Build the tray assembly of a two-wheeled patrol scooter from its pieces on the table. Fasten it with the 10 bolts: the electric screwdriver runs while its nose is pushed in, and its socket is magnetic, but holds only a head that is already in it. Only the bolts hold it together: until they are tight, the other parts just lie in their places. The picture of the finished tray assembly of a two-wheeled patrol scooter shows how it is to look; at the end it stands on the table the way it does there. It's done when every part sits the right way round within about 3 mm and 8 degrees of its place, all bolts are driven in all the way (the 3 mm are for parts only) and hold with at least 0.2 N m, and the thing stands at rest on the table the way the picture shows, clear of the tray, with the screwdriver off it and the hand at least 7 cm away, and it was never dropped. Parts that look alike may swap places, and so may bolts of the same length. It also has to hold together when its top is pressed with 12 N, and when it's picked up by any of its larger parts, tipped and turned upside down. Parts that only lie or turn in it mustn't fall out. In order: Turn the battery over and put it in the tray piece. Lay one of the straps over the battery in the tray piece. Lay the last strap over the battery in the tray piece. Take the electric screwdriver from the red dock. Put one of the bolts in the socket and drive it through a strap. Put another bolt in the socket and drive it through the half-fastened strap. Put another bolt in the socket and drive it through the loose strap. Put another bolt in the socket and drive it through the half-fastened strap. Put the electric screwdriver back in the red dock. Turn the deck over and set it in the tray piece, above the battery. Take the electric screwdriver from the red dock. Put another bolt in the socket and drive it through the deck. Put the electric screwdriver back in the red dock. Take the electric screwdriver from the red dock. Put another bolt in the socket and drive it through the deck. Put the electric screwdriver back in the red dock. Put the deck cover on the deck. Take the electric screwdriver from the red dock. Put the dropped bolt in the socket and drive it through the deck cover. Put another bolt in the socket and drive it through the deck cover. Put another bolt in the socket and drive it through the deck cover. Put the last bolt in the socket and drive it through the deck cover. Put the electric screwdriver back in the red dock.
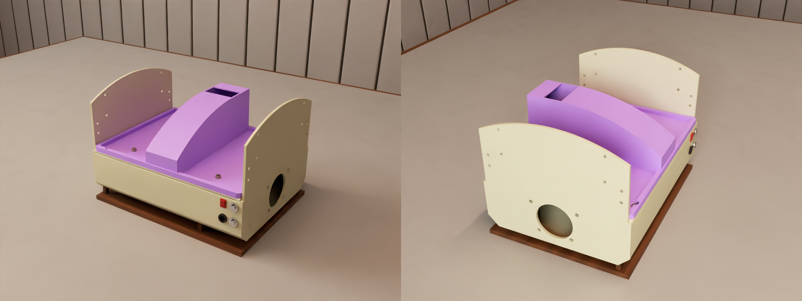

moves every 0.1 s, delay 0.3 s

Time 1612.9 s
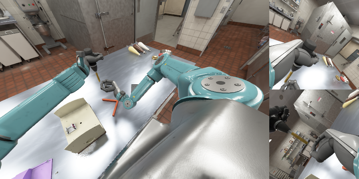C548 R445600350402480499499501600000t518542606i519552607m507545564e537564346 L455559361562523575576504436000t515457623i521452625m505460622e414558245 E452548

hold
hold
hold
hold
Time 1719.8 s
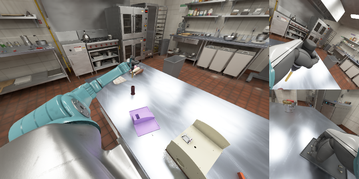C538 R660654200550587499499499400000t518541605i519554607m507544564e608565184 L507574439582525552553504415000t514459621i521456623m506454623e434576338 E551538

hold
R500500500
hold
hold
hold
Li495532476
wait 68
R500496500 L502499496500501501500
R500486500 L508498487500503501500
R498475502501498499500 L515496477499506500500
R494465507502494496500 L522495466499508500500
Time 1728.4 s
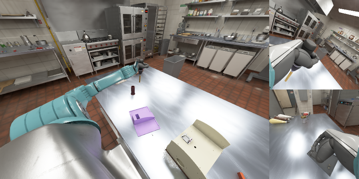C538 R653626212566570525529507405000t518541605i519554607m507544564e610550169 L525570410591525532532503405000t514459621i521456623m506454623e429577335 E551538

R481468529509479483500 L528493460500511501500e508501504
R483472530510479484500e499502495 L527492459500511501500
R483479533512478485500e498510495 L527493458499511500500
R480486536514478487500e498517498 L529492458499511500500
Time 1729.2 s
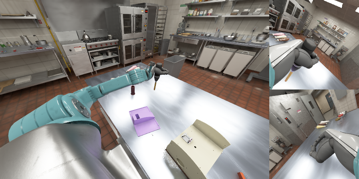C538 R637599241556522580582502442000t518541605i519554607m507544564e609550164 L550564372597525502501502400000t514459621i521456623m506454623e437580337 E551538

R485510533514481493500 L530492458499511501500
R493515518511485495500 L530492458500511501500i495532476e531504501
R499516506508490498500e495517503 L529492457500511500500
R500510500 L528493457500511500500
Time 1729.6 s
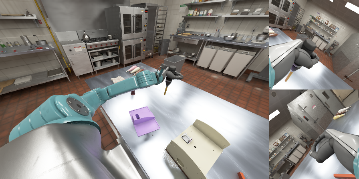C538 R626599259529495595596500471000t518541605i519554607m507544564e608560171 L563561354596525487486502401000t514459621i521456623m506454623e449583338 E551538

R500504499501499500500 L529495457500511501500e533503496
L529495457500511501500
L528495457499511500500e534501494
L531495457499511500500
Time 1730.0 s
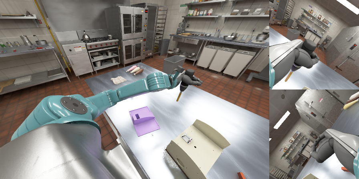C538 R623604264514483597599498485000t518541605i519554607m507544564e606567173 L575558335592525471470502405000t514459621i521456623m506454623e463586338 E551538

L532493458500511500500
L531492458500511500500e537494490
L529491458500510500500
L529491458500510501500
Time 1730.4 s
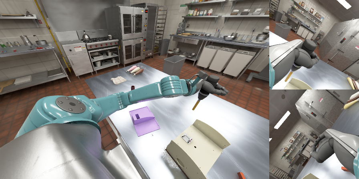C538 R623604264514482597599498486000t518541605i519554607m507544564e606567173 L588557316587525457455501411000t514459621i521456623m506454623e479587334 E551538

L530491458500511501500e534488487
L531492458500511500500
R500500500 L530493459500510500500
L529493458500510500500e531486483
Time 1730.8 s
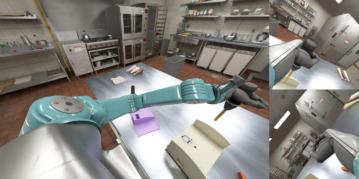C538 R623604264514482597599498486000t518541605i519554607m507544564e606567173 L600554299580524445443501418000t514459621i521456623m506454623e495585328 E551538

L529492457500510500500
L530492457500510500500
L530492457500510500500e528475481
L530491460500510500500e526462488
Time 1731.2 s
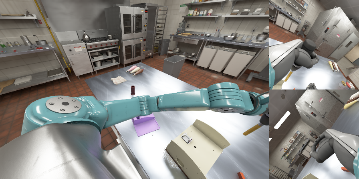C538 R623604264514482597599498486000t518541605i519554607m507544564e606567173 L614550278569524432429501429000t514459621i521456623m506454623e509579321 E551538

L527491467500509500500e522458492
L519493476500507501500e516465494
L511496484500504501500e510477495
hold
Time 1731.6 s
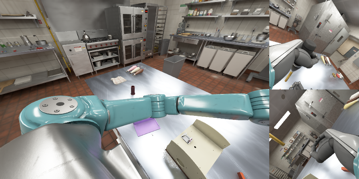C538 R623604264514482597599498485000t518541605i519554607m507544564e606567173 L626547259557524422419501441000t514459621i521456623m506454623e521568313 E551538

L501499499
hold
hold
L500499500501500500500
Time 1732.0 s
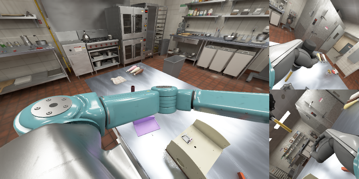C538 R623604264514482597599498486000t518541605i519554607m507544564e606567173 L632545250551524418415500447000t514459621i521456623m506454623e526558311 E551538

hold
E498500
E483501
E456501
E424502
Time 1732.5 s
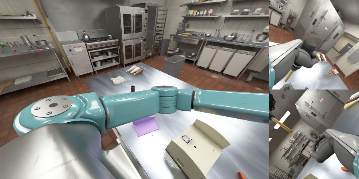C538 R623604264514482597599498486000t518541605i519554607m507544564e606567173 L632545251552524418415501447000t514459621i521456623m506454623e526558310 E551538

E393503
E369504
E355504
E350504
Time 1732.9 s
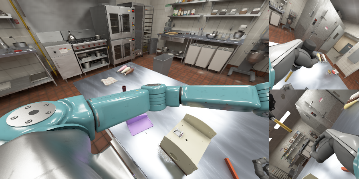C538 R617604283498482598600498501000t518541605i519554607m507544564e614567191 L627545271564524427425501434000t514459621i521456623m506454623e513558314 E542539

E357504
E374503
E400503
E433502
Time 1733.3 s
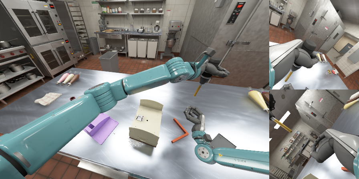C539 R565603341443482580582498558000t518541605i519554607m507544564e615567263 L580545337594524476475501403000t514459621i521456623m506454623e462558307 E507540

hold
hold
hold
hold
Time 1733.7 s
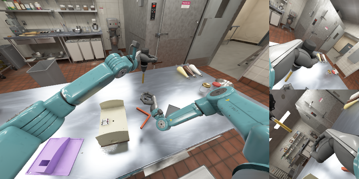C540 R506603359412482544545498589000t518541605i519554607m507544564e586567314 L521544363594524523523501403000t514459621i521456623m506454623e430557282 E480540

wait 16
Li495532476
hold
hold
hold
hold
hold
hold
hold
hold
hold
hold
Lt515471484
hold
hold
hold
hold
hold
hold
hold
hold
hold
hold
hold
hold
hold
hold
L500508500500501501500e496498499
L500519500500502501500e494499499
L501527500500502500500e493500498
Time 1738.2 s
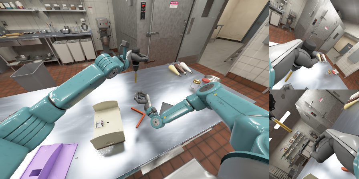C540 R499603359410482540541498591000t518541605i519554607m507544564e582567318 L514544364593524527528501404000t514459621i521456623m506454623e428557278 E477540

L502530500500503500500e495499499
L501527499500503501500e496497499
L500522499499502501500e496497499
L499513499
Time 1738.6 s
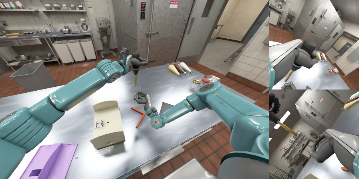C540 R499603359410483540541498591000t518541605i519554607m507544564e582567318 L514551364594524525526501403000t514459621i521456623m506454623e426557278 E477540

L499505499500501501500
hold
hold
L500500500
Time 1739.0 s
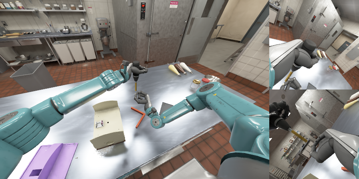C540 R499603359410483540541498591000t518541605i519554607m507544564e582567318 L515561364594524523523500403000t514459621i521456623m506454623e425558277 E477540

hold
hold
hold
hold
hold
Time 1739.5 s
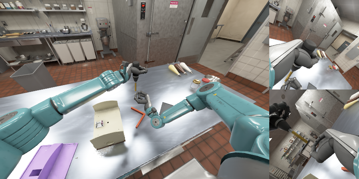C540 R499603359410482540541498591000t518541605i519554607m507544564e582567318 L514561363594524522522501403000t514459621i521456623m506454623e424558277 E477540

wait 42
Rt501502500
hold
Ri500498499
hold
Rt500502499
Ri501497499
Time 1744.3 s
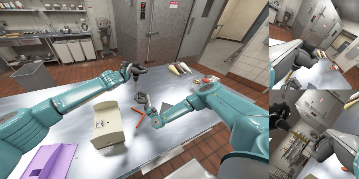C540 R499603359410482540541498591000t519541606i519554607m507544564e582567318 L514561363594524522522501403000t514459621i521456623m506454623e425558277 E477540

hold
hold
hold
hold
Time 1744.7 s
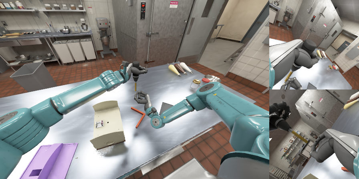C540 R499603359410482540541498591000t519541606i519554607m507544564e582567318 L514561363594524522522501403000t514459621i521456623m506454623e425558277 E477540

L500502499e499500500
L500508497e499504499
L500510497500499501500e499505498
L500508497e499503499
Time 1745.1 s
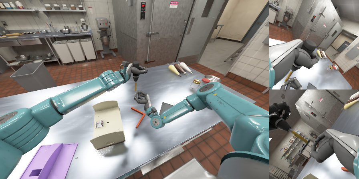C540 R499603359410482540541498591000t519541606i520553607m507544564e582567318 L514561363594524522522501403000t514459621i521456623m506454623e425558277 E477540

L500506498
L500504500499500500500
R500499500
L500500499
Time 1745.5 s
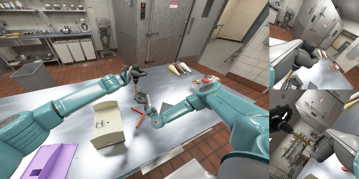C540 R499603359410482540541498591000t519541606i520553607m507544564e581567318 L514565362594525523523501403000t514459621i521456623m506454623e424560277 E477540

hold
L499500499
L500500499
hold
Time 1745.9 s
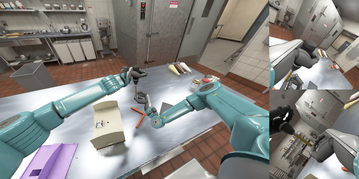C540 R499603359410482540541498591000t519541606i520553607m507544564e582567318 L515566362594524523523500403000t514459621i521456623m506454623e424560276 E477540

L501500500
hold
L500500501
hold
L499500501
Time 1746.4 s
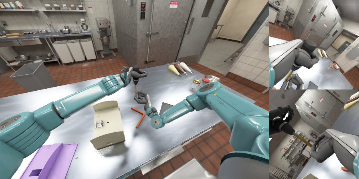C540 R499603359410482540541498591000t518541606i520553607m507544564e582567318 L515566362594524523523501403000t514459621i521456623m506454623e424561276 E477540

L498500500
hold
hold
L500499498
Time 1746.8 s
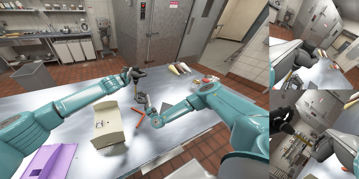C540 R499603359410482540541498591000t518541606i520553607m507544564e582567318 L514566363594524523523500403000t514459621i521456623m506454623e424560276 E477540

hold
L501499499
L502500500
hold
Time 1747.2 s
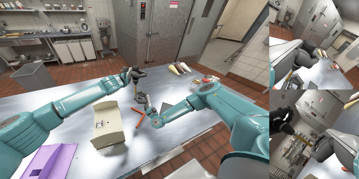C540 R499603359410482540541498591000t518541606i520553607m507544564e582567318 L514566362594524523523500403000t514459621i521456623m506454623e424561276 E477540

hold
L499499501
hold
L499500501
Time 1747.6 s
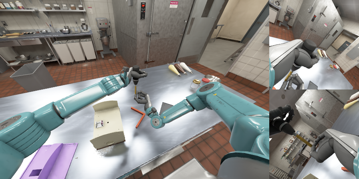C540 R499603359410482540541498591000t518541606i520553607m507544564e582567318 L515567362594524523523501403000t514459621i521456623m506454623e424561276 E477540

L499500500
hold
L500499499
L500499498
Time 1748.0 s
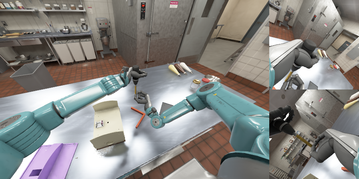C540 R499603359410482540541498591000t518541606i520553607m507544564e582567318 L514567363594524523523500403000t514459621i521456623m506454623e424560276 E477540

L501500498
hold
L501500500
hold
L500499501
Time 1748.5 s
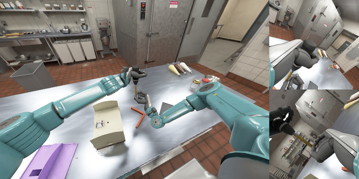C540 R499603359410482540541498591000t518541606i520553607m507544564e582567318 L514567362594524523523500403000t514459621i521456623m506454623e424561276 E477540

L500496501
L500491501e499491502
L500487501
L500486502
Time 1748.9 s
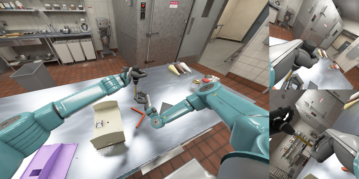C540 R499603359410482540541498591000t518541606i520553607m507544564e582567318 L514567362594524523523500403000t514459621i521456623m506454623e424561276 E477540

R500501500t500502499 L500490502
hold
R500499500 L500502499
hold
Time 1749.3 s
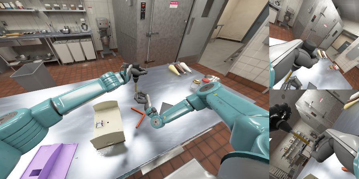C540 R499603359410482540541498591000t519541606i520552607m507544564e582567318 L514562363594524523523500403000t514459621i521456623m506454623e424557277 E477540

hold
hold
hold
hold
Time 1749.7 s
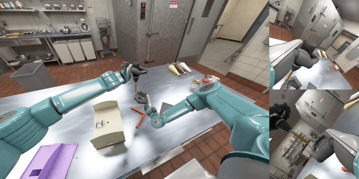C540 R499603359410482540541498591000t519542606i520552607m507544564e582567318 L515562363594524523523500403000t514459621i521457623m506454623e424557277 E477540

hold
hold
L500499500
hold
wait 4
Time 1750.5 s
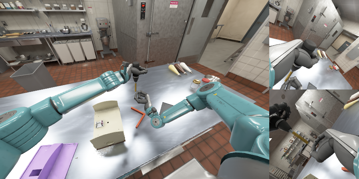C540 R499603359410482540541498591000t519542606i520552607m507544564e582566318 L514562363594524523523500403000t514459621i521457623m506454623e424557277 E477540

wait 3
Li495531477
hold
hold
Li495532476
hold
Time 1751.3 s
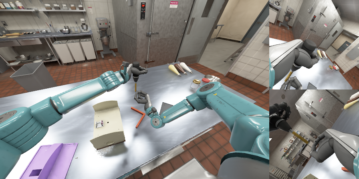C540 R499603359410482540541498591000t519542606i520552607m507544564e582566318 L515562363594524523523500403000t514459621i521457623m506454623e424557277 E477540

hold
hold
hold
hold
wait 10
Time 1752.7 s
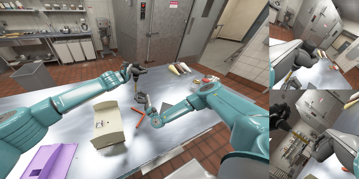C540 R499603359410482540541498591000t519542606i520552607m507544564e582566318 L514562363594524523523500403000t514459621i521456623m506454623e424557277 E477540

hold
hold
hold
hold
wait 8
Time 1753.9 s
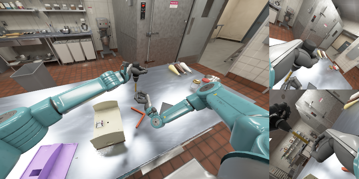C540 R499603359410482540541498591000t519542606i520552607m507544564e582566318 L514562363594524523523500403000t514459621i521456623m506454623e424557277 E477540

hold
hold
hold
hold
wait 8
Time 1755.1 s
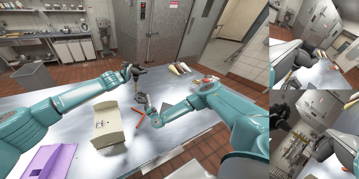C540 R499603359410482540541498591000t519542606i520552607m507544564e582566318 L514562363594524523523500403000t514459621i521456623m506454623e424557277 E477540

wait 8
Rt500504498i500497499m500500501
R500500499t500511494i501491495m500500502e506508494
Rt502518488i503485489m500500501e513515488
Rt503521484i504481486m500500499e516519484
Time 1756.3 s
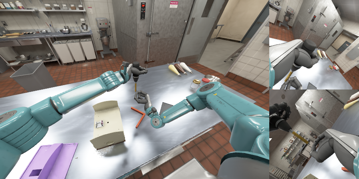C540 R499603359410482540541498591000t519542606i520552607m507544564e582566318 L514562363594524523523500403000t514459621i521456623m506454623e424557277 E477540

R500500500t504521484i504481485e514519483
Rm500501498e513518483
Rt504522483i505480484e511518483
Re510518482
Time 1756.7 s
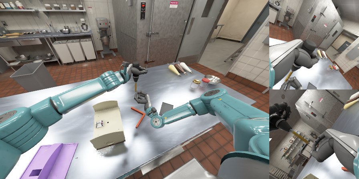C540 R499603359410483540541498591000t518543606i519552607m507544565e586572314 L514562363594524523523500403000t514459621i521456623m506454623e424557277 E477540

Re508518482
Rt504520485i505481486e507518481
Ri504482486e505519480
Rt503518487i504484488e504519480
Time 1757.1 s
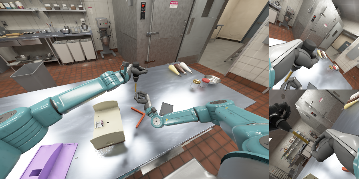C540 R499603359410483540541498591000t518543606i519551607m507545563e591580307 L514562363594524523523500403000t514459621i521456623m506454623e424557277 E477540

Rt502516489i503485490m500499501e502519479
Ri503485489e501520478
Ri503486490m500499502e499520477
Rt502514490i503487491e497520475
